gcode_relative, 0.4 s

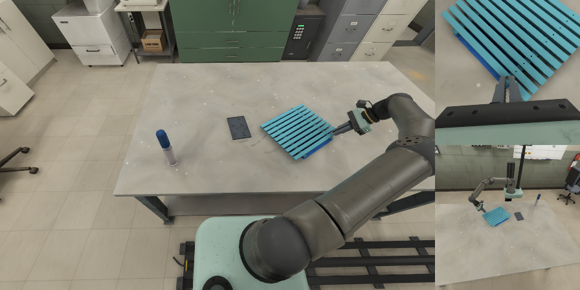R 508 -425 51, 9 53 -85, 99 -15 1, 6. Base. Camera 5 149 674, 57 -1 -82, -2 -100 0

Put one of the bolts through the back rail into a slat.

G91 G1 X0.1 Y-1.2 Z-6.1 A-0.5 B0.5 C0.0 S0.1
